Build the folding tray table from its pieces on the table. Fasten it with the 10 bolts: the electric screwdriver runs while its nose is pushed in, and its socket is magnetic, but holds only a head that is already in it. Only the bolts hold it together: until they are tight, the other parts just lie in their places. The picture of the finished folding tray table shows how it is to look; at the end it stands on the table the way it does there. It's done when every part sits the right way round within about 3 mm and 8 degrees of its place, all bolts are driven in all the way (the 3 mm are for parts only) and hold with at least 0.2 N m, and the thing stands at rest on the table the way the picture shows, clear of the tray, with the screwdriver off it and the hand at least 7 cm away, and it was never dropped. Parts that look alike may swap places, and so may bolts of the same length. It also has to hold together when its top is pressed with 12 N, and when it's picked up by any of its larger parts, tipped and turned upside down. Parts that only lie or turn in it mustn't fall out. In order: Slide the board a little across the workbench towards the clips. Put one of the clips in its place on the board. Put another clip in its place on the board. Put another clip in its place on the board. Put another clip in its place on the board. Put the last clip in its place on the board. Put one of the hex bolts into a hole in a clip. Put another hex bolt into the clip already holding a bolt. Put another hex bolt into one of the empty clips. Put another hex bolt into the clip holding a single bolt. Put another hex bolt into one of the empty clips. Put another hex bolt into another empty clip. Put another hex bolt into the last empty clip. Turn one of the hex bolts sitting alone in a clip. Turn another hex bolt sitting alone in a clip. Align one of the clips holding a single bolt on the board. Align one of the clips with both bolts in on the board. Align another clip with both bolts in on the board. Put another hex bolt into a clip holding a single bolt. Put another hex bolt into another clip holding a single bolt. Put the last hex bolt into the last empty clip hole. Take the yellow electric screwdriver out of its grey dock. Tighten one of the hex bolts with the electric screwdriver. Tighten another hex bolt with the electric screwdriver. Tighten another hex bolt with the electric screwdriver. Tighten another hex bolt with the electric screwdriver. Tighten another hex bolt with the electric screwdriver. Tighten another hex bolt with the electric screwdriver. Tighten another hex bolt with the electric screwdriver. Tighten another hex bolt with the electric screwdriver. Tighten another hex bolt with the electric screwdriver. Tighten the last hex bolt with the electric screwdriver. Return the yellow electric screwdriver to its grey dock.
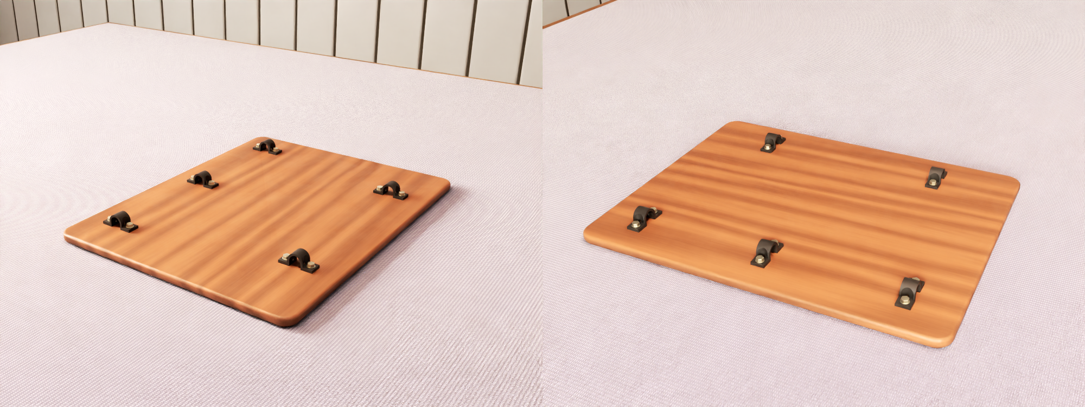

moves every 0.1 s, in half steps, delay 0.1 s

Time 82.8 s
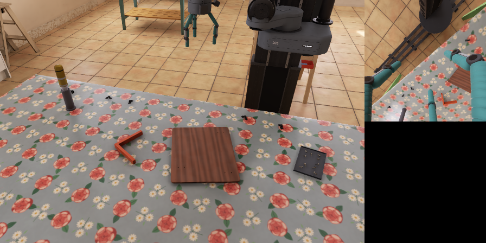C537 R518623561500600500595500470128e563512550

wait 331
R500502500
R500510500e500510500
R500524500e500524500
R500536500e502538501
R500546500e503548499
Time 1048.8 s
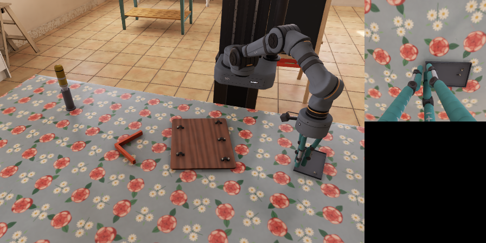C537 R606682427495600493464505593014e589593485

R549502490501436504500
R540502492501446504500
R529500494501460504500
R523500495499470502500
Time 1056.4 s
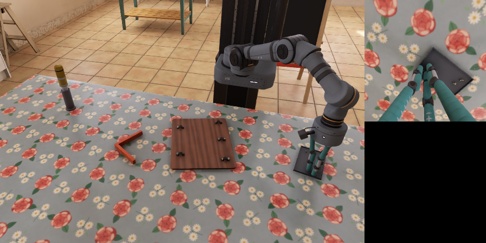C537 R617690425495599491423502563014e596600483

hold
hold
hold
hold
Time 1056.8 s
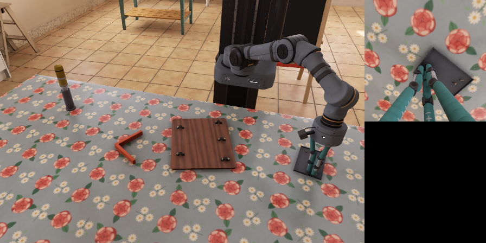C537 R617690425495599491423502563010e596600483

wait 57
R500500500
R500488500
R497476501
R481462513504498508500
R459458529509496518500
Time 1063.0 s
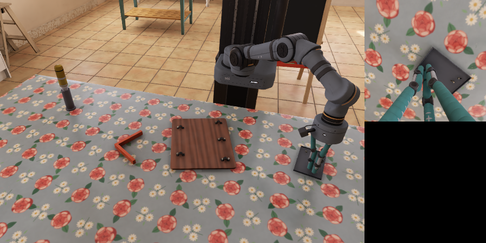C537 R615685426493599492422500563010e596598484

R439470546512492527500
R425484558514492534500
R418494562520492538500
R418498560521490540500
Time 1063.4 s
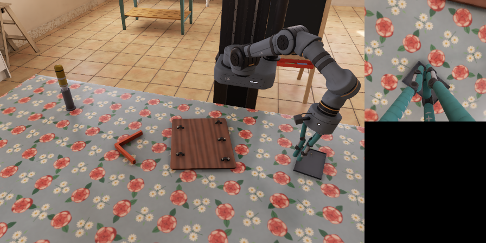C537 R598680439468595502422473556010e596593487

R418500562523490541500
R417498564523492539500
R415498563523492539500
R415502563523492539500
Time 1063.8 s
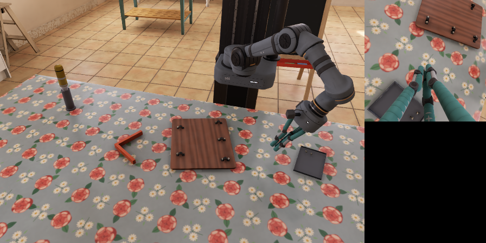C537 R580680452443581513430444544010e598592488

R417504564523492539500
R418506566523494539500
R416504566526494538500
R417502564526494538500
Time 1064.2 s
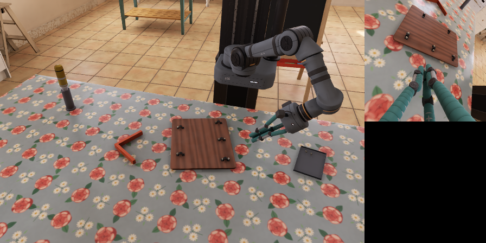C537 R565681464425563520444423531010e599595487

R415500563526496538500
R417500564527496536500
R425502558524498531500
R436506551521498527500
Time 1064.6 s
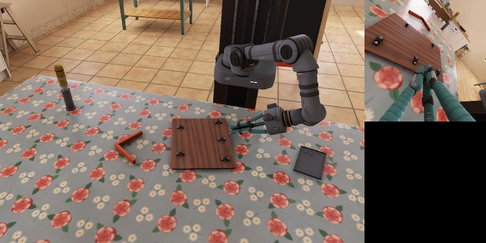C537 R548681477411538527465407514010e599603483

R453512537515500519500
R467516523511500512500
R484518512505500506500
R494520505501500503500
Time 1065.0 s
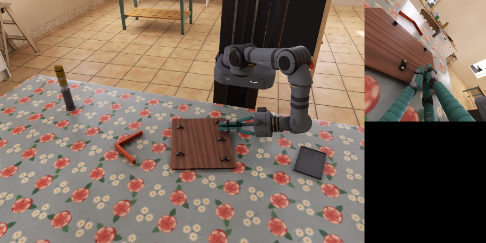C537 R540685482408526529475403507010e598611480

R500514500
hold
hold
hold
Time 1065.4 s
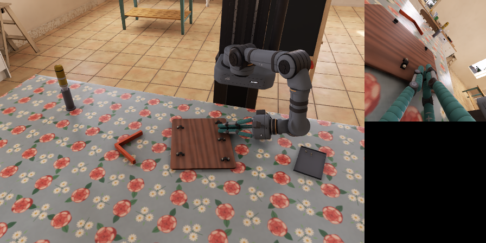C537 R540686482408525529475403507010e599612479

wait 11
R500502500
R500504500
R500506500
hold
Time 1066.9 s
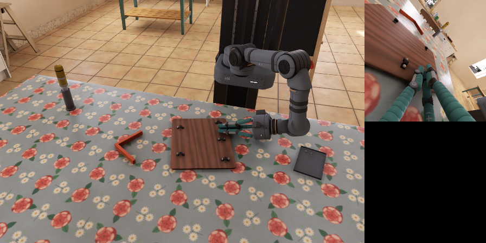C537 R540687482408525529475403507010e599613479

hold
hold
hold
R500502500
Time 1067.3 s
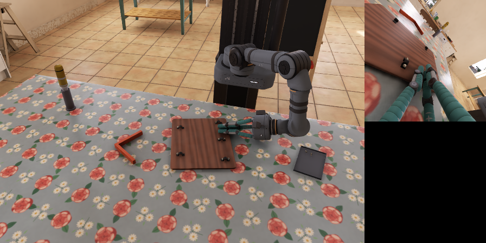C537 R540687482408525529476403507010e599613479

hold
hold
hold
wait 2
R500502500500500500505
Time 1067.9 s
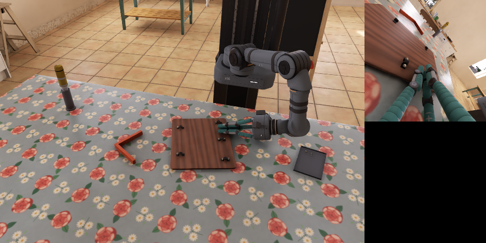C537 R540687482408525529476403507010e599613479

hold
hold
hold
hold
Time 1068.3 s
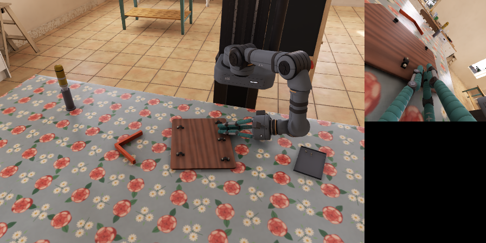C537 R540687482408525529476403507014e599613479

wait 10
R503494499
R505486497
R507474498
R509464497
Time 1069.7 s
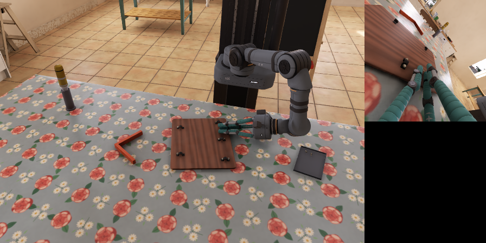C537 R541684482408525529475403507015e599611480

R509466497
R509476497500500500500
R505486497
R503496499
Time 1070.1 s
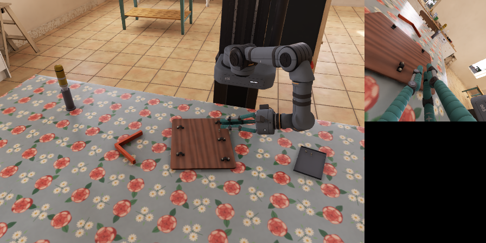C537 R543679481408526529475403507015e599606482

hold
hold
hold
hold
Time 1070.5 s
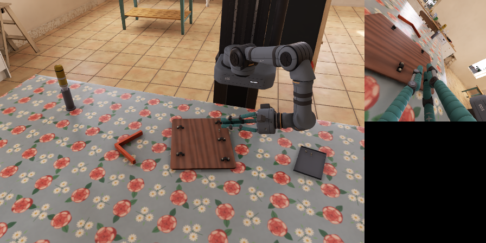C537 R543679481408526529475403507015e599606482

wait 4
B500494500
B500481500
B500465500
B500452500
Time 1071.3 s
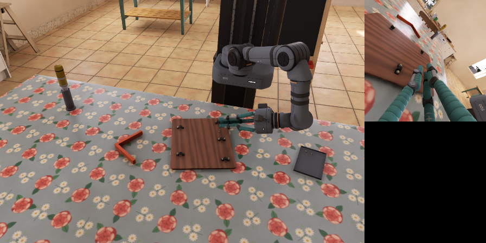C537 R536679483408525529476403507015e592606484

B500447500
B500450500
B500460500
B500475500
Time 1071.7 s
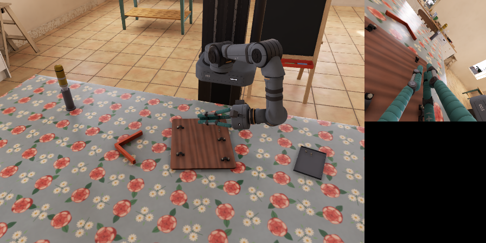C537 R515679490408526529475403507015e572606490

hold
hold
hold
hold
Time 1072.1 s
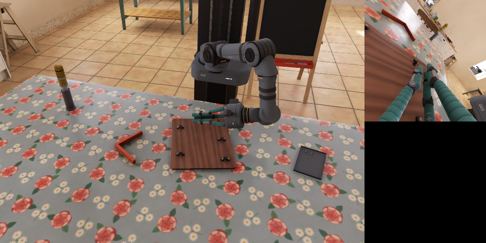C537 R514679490408525529475403507015e570606491

hold
hold
hold
hold
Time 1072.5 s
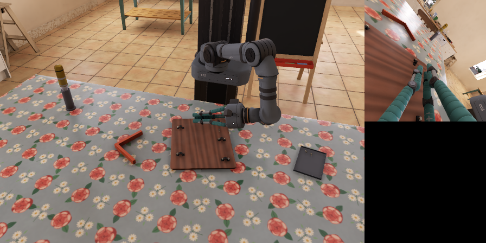C537 R514679490408526529475403507015e570606491

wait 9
R500500500500500500503
R504500499495500496500
R509502497488502490500
R519502493479506481500
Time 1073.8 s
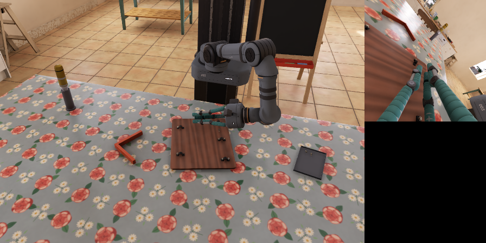C537 R514679490408528528473404509018e570604492

R528500492469508471500
R535500490461512463500
R539500489457518457500
R542502486456522455500
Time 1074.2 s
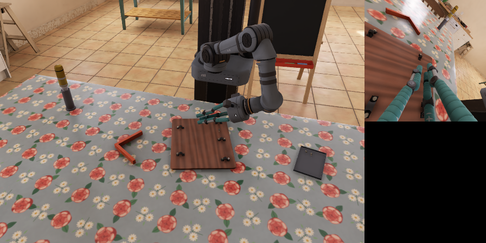C537 R521679488420555524454418534018e562587501

R544504487458524453500
R543504489461526452500
R542504488463528451500
R541506490468530450500
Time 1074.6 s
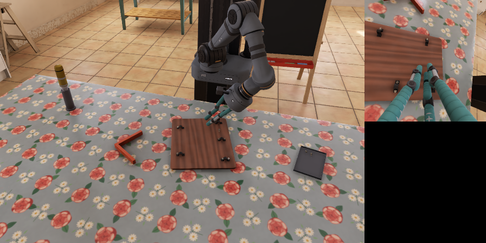C537 R530680486448584514440452564018e549574514

R539506489471530451500
R533506489476526455500
R525506493482522463500
R516506497489516474500
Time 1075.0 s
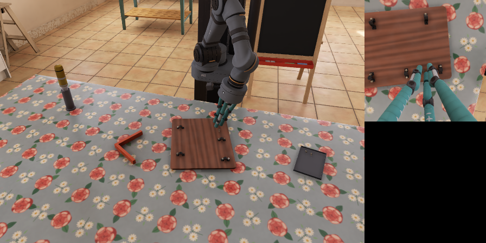C537 R538681484484599502446489583018e537568523

R511504497493510481500
R507504498497506489500
R502502501
hold
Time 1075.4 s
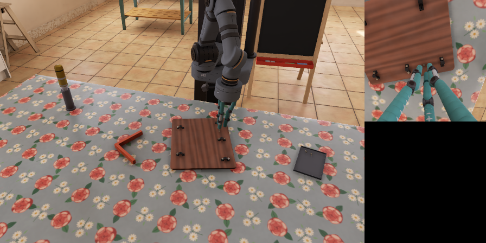C537 R540682484493600500449497586018e533567524

hold
hold
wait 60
R500502500
R501512498
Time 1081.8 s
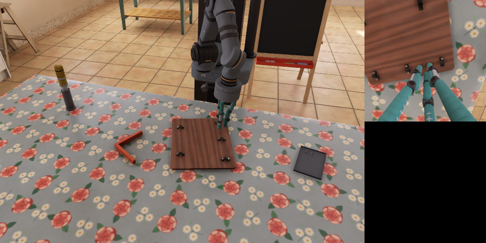C537 R540682484493600500449496586018e533567524

R501528496503500499500
R501532496
R501518498
R500504500
